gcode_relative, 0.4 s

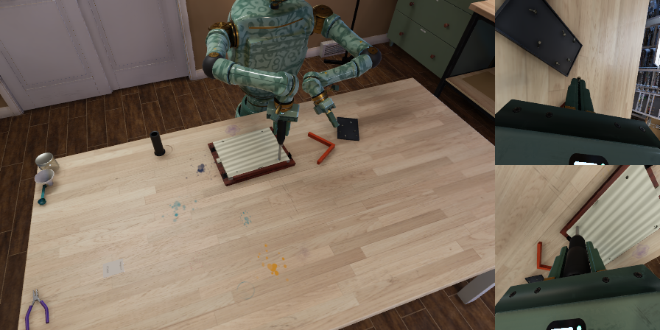R 624 -162 185, 0 0 -100, -51 -86 0, 33. L 547 133 71, 61 34 -71, 78 -16 60, 2. Base. Camera 1466 -570 1030, -64 20 -74, 32 95 -1

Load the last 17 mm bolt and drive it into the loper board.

T1 G91 G1 X-0.2 Y0.3 Z-1.0 A0.0 B0.0 C0.0 S0.0
T2 G91 G1 X-8.2 Y-24.8 Z10.7 A18.8 B-1.5 C-21.5 S0.0
